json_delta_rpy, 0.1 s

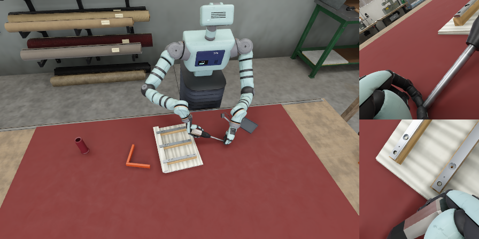R 576 -136 67, 23 88 -41, 22 -46 -86, 26, tips 10 20 104, 17 60 105, 3 57 105. L 611 13 -3, -5 -27 -96, -98 20 0, 0, tips 15 -33 90, 17 -43 91, 5 -37 54. Base. Camera 1255 -363 981, -66 10 -75, 13 99 1

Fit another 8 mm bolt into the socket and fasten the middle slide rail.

{"right": {"position": {"x": -0.1, "y": 0.0, "z": 0.4}, "grip": 0.14}, "left": {"thumb": {"thumb_x": -1.0, "thumb_y": 2.1, "thumb_z": 0.5}, "index": {"index_x": -0.3, "index_y": -1.9, "index_z": 1.0}, "middle": {"middle_x": 0.0, "middle_y": 0.0, "middle_z": 1.2}}}
